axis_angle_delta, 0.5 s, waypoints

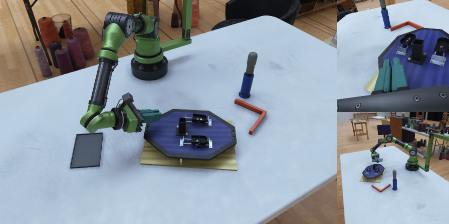R 384 -165 104, 1 94 -33, 100 -1 1, 6. Camera 1015 -469 768, -64 36 -68, 49 87 -1

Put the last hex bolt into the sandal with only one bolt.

position: -0.2 1.3 2.8; rotation: -0.56 -0.13 0.82 33.2; gripper: 0.0
